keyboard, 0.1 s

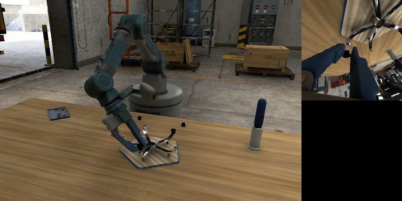R -28 417 719, 57 81 -15, 72 -40 57, 20. Base. Camera 1265, 0 34 94, 100 -1 0

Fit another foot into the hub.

> f2 w3 x20
